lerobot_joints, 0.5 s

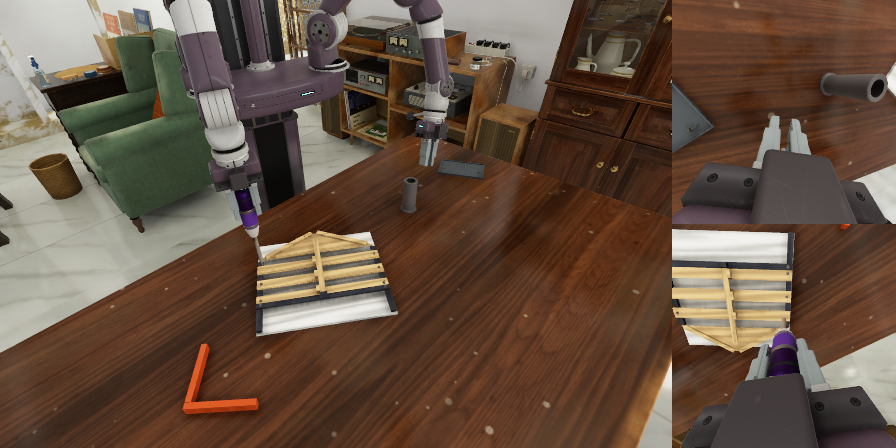R joints 7 34 24 88 1 32 -1, 490 -236 967, 4 1 -100, -12 -99 -1, 35. L joints 42 32 58 75 54 27 -90, 374 361 851, 24 -28 -93, 3 -96 29, 14. Torso joints 786. Base. Camera 1147 -329 1423, -71 33 -63, 46 89 -5
{"right_j1.pos": 6.8, "right_j2.pos": 34.1, "right_j3.pos": 23.6, "right_j4.pos": 88.2, "right_j5.pos": 1.4, "right_j6.pos": 32.0, "right_j7.pos": -1.4, "right_grip.pos": 37, "left_j1.pos": 41.9, "left_j2.pos": 31.7, "left_j3.pos": 57.9, "left_j4.pos": 74.6, "left_j5.pos": 54.1, "left_j6.pos": 27.3, "left_j7.pos": -90.0, "left_grip.pos": 15, "t1.pos": 785.7, "forward.pos": 0.0, "left.pos": 0.0, "turn_left.pos": 0.0}

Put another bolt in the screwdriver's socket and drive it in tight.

{"right_j1.pos": 7.0, "right_j2.pos": 34.0, "right_j3.pos": 23.6, "right_j4.pos": 88.2, "right_j5.pos": 0.8, "right_j6.pos": 32.1, "right_j7.pos": -0.8, "right_grip.pos": 0, "left_j1.pos": 49.5, "left_j2.pos": 43.0, "left_j3.pos": 48.7, "left_j4.pos": 62.2, "left_j5.pos": 27.8, "left_j6.pos": 30.5, "left_j7.pos": -105.7, "left_grip.pos": 15, "t1.pos": 785.4, "forward.pos": 0.0, "left.pos": 0.0, "turn_left.pos": 0.0}
